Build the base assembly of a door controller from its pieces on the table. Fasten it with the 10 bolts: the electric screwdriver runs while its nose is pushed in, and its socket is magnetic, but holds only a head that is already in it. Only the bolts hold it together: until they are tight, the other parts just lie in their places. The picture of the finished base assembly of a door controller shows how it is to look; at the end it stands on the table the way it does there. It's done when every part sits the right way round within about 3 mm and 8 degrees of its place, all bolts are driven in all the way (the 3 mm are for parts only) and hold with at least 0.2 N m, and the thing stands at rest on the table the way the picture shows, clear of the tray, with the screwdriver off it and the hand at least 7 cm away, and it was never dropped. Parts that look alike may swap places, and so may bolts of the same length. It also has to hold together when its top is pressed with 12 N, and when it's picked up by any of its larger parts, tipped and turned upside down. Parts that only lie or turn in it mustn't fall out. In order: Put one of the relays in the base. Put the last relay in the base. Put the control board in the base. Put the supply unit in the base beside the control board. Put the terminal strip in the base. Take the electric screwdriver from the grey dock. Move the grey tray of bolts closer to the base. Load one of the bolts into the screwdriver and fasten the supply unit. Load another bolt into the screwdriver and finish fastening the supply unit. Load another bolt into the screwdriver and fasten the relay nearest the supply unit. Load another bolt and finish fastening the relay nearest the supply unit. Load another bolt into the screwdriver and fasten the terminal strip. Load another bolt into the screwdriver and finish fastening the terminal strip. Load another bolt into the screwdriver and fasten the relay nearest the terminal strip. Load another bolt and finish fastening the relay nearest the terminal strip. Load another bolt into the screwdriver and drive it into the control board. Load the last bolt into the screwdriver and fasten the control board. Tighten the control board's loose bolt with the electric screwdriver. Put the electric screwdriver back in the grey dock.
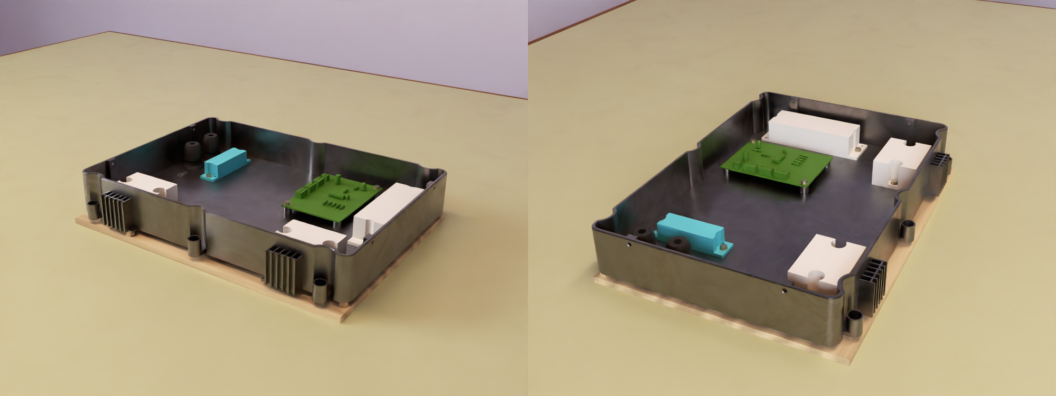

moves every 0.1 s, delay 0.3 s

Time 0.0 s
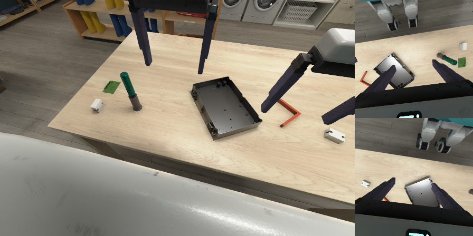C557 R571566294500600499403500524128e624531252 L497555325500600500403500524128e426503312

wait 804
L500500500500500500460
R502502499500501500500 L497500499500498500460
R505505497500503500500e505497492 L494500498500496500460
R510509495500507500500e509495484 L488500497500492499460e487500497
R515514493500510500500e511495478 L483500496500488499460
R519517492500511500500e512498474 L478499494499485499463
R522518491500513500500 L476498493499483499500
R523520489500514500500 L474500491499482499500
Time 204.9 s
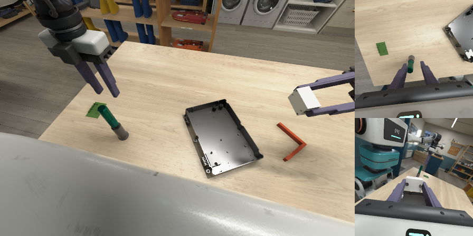C557 R577562302404526493489484598055e632541232 L447577322501600500597499476046e380523289

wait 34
R498501500
R495504502501500498500
R491509504501500494500
R486515506501500490500
R480520509501500487500
R477524512502500485500
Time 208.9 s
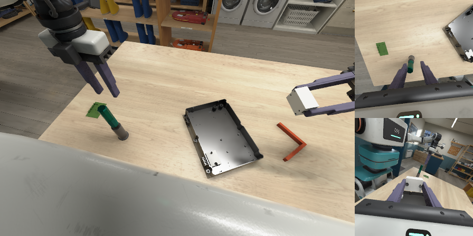C557 R576563302404528493488483598055e631541233 L447577322501600500597499476046e380523289

R475526513502500484500
R474527514502500483500
R473527514502500483500
R474526514502500483500
R475526513502500483500e490492522
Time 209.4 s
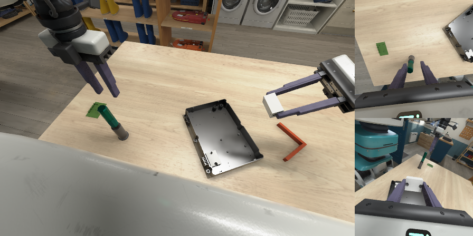C557 R563576308415553494483484597055e629540239 L447577322501600500597499476046e380523289

R475526512502500483500 Le500500500
R475526513502500483500e485493528
R475526515502500483500
R475524515502500483500
R474525514502500483500
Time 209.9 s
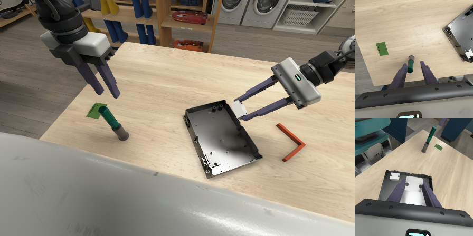C557 R549591316437577495478488597055e623537253 L447578322501600500597499476046e380524289

R474525514502500483500
R475526514502499483500
R476526514502499483500
R477524514502500483500
R478522513502500484500
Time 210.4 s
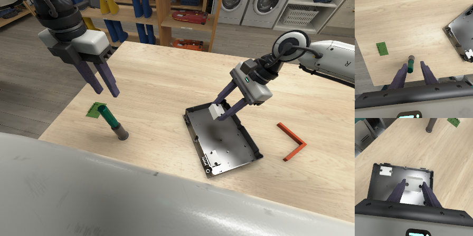C557 R534605324465594497474493596055e606534272 L447577322501600500597499476046e380523289

R480519511502499486500
R484515508502499489500
R490510505501500493500
R494505503501500496500
hold
